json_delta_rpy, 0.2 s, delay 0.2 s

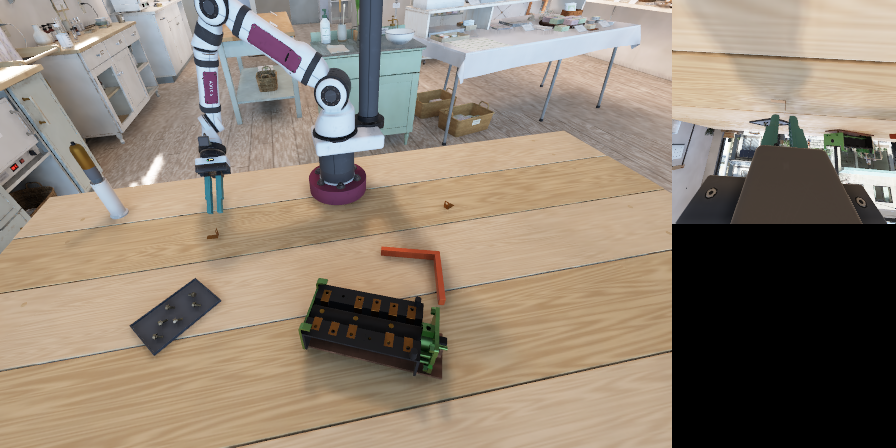R 90 -341 53, 79 -5 -61, 7 100 0, 14. Camera 762 -117 539, -74 10 -66, 17 98 -4

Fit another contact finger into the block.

{"arm": {"position": {"x": 14.4, "y": 0.3, "z": -11.4}, "rotation": {"roll": 0.0, "pitch": 0.0, "yaw": -0.4}}}
